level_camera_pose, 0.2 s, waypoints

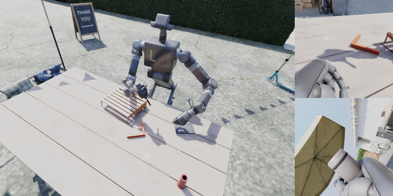R 44 624 863, 85 -52 6, -2 -14 -99, 0, tips 36 64 103, 20 35 72, 5 34 73, -8 29 69, -21 28 68. L 250 893 797, -50 78 37, 60 0 80, 0, tips 18 -41 105, 19 -54 107, 7 -45 63, -10 -43 56, -22 -42 51. Base. Camera 948, 3 65 76, 100 -5 0
R511656466585448506498486401000t500500500i500500500m500500500r500500500l500500500 L563723449450578537560500580000t500500500i500500500m500500500r500500500l500500500 B500500500

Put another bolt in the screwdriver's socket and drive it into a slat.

R518657463586449506498486401000t497510494i503510482m500507480r499514482l499512481 L556722452433558547553493584000t501496498i501505497l501501501
